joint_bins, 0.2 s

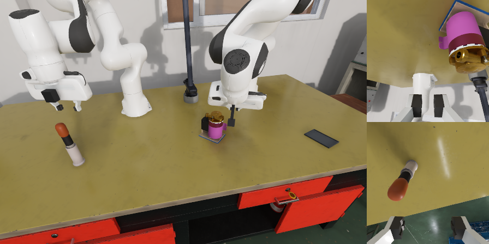R joints -142 29 121 143 -30 56 18, 459 -532 273, 1 1 -100, 32 95 1, 56. L joints -8 31 46 106 -16 88 -161, 477 80 194, -48 29 -82, -48 -88 -3, 14. Camera 1067 -222 563, -82 12 -56, 18 98 -4

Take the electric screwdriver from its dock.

125 124 113 123 126 126 112 180 103 96 129 157 146 103 136 45
